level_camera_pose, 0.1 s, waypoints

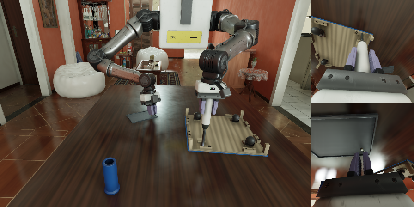R -11 434 911, 16 96 -22, 80 0 60, 9. L 192 285 625, -1 100 -3, -100 -1 1, 30. Base. Camera 466, 0 39 92, 100 -1 0
R497609478516596478580500560009 L548571406499600497400499501030 B500500500

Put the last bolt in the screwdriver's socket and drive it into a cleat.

R498608478520595477577499564010 L548572407499600497400499501001
